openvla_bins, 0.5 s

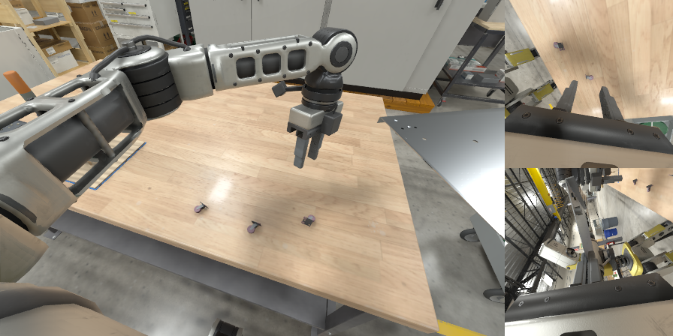R 412 -15 222, -100 2 -1, 0 69 72, 1. L 120 -23 457, -3 79 61, 74 -39 55, 42. Base. Head 18 46. Camera 498, 0 -69 -72

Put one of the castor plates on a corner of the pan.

128 128 128 128 128 128 0 138 150 138 122 182 177 87 128 128 128 128 128
